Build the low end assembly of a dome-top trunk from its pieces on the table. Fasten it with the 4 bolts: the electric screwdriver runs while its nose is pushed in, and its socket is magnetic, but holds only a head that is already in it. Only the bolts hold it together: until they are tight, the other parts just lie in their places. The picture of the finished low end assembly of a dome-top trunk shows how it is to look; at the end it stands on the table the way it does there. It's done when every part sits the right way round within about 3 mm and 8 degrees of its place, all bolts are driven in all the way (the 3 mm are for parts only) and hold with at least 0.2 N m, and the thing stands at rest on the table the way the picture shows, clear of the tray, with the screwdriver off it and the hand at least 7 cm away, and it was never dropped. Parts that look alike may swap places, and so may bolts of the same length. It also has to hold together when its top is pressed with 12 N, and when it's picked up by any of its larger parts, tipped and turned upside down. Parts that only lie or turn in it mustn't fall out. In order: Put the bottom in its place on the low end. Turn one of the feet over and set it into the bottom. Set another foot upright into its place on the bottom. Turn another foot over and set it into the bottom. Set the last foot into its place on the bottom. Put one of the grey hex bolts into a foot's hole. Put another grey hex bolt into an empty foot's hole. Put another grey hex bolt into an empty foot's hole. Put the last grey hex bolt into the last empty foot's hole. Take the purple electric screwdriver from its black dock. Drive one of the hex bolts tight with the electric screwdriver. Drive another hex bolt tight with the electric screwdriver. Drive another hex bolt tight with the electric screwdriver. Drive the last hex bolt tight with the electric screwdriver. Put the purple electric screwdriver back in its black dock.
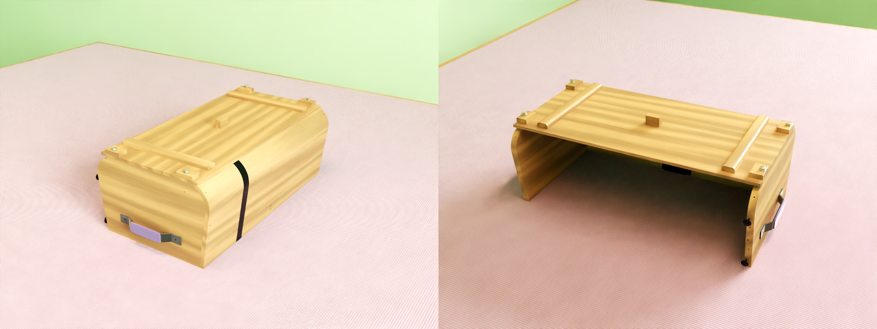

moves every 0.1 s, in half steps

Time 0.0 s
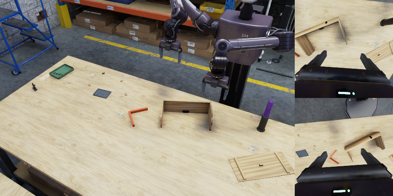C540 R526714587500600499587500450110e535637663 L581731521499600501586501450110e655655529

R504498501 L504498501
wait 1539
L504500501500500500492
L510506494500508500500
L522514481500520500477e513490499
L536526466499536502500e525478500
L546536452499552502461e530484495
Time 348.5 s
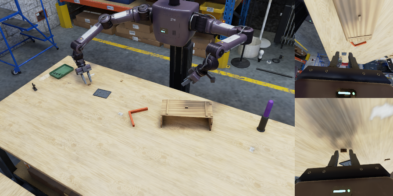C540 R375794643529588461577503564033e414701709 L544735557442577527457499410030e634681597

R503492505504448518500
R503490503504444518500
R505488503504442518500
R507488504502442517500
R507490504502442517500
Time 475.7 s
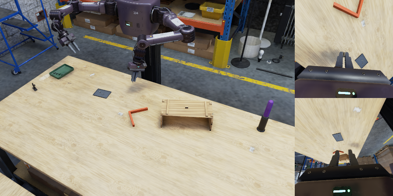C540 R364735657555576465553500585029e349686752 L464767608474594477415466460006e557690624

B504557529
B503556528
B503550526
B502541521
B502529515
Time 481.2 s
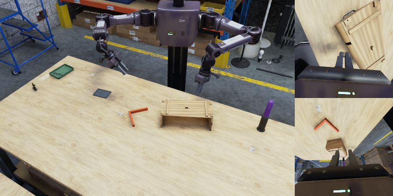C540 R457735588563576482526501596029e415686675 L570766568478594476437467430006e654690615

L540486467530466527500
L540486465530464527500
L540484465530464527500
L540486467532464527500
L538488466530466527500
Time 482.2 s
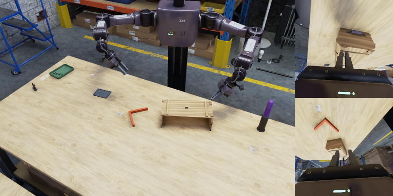C540 R458735588562576483526501596029e415686675 L589763550442581501500501400006e657694619

L499510504
L499502502
L499500502500500500500
hold
hold
hold
hold
hold
hold
hold
hold
hold
hold
hold
L501498502
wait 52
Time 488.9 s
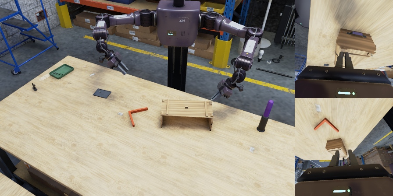C540 R458735588562576482526501596029e415686675 L589764550442581501500501400006e657694619

L501502502499500496500
L502504501500500494500
L502504501
L501504502
hold
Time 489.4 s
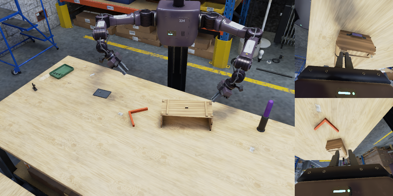C540 R458735588562576482526501596029e415686675 L589765550444583501500501400006e657694619

hold
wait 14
L501500502
L501504502
L499508502
L499508502
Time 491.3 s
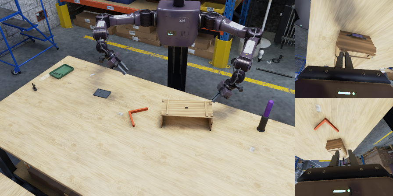C540 R458735588562576482526501596029e415686675 L589766550444583501500501400006e657695619

L499508502
L499506502
L501504502
hold
hold
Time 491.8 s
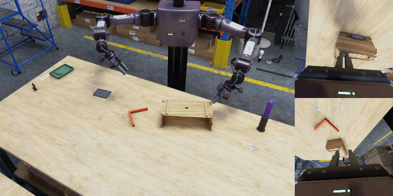C540 R458735588562576482526501596029e415686675 L589768549444583501500501400006e656695618

hold
hold
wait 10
L499500502501500498514
L499500502501500498508
L501498502
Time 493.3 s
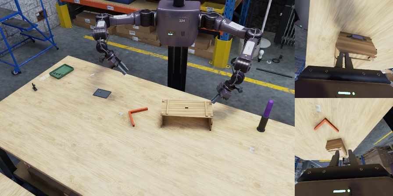C540 R458735588562576482526501596029e415686675 L589768549445584501500501400006e656695618

hold
hold
hold
hold
hold
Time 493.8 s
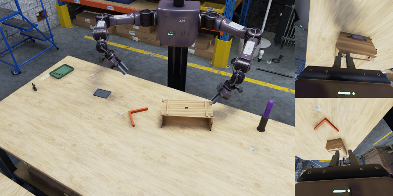C540 R458735588562576482526501596029e415686675 L590768550445584501500501400014e656695618

hold
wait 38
R499500504500498500503 L499496502
R489510510497488503500 L499488502
R479522515492474508494e504488485 L499478502
R465536522487460511500e506478477 L501466504499502502500e501484498
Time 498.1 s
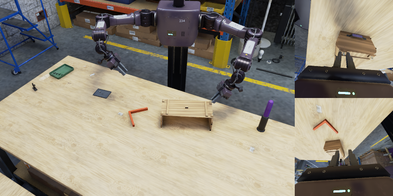C540 R455738590562577487516504599029e416685674 L589766549445584501500501400014e656695618

R452546527484450514490e508474469 L502454507499504504500
R444556531483444516500 L506438518498504506500
R442558530483442516484 L512434534500506508500
R446554531483442516500e515464465 L515426537499508510500
R447550530481442518500e513464472 L515426539499508510500
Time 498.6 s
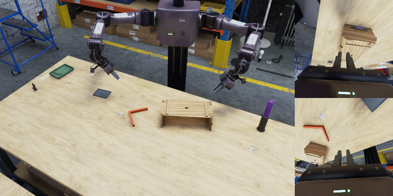C540 R440753597553585504464518591015e418678667 L592749555440580503495500400014e661689624

R444550533481442518500 L513436537500506508500
R443552535483442518500 L511448530498506506500
R441554534483442516500e504496491 L509464521
R442552532483440516503 L505474512501504502500
R444550533483442518500 L502488507501502502500
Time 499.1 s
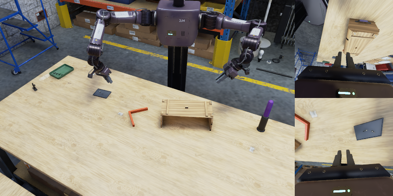C540 R424767606533593513418521553015e419675665 L594737562437577505491499400014e665687629

R446552531481442518500
R447552530481442516500e490526524
R447552528481442516503e489540528 Le497494495
R448554526483442516496e487542534
R449554520483444516500
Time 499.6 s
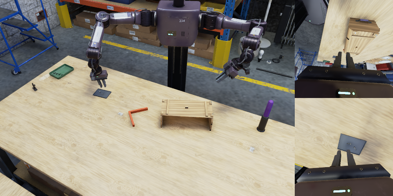C540 R409782613511599509401511498018e416683673 L594736562436577505491499400014e665686630

R461550517484450514500e494526531 L501500502
R474542514486458513506 Le497502495
R483532510492474508500e498520516
R493524504495488503500 Le497496495
R497514503498496501500e501512498
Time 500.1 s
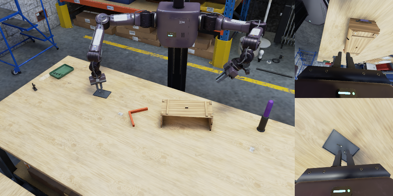C540 R401794616500600501406501466014e415688679 L595736562436577506491500400014e665687630

Le497492495
Re501508498
Le497494495
Re501508496
Le497492495
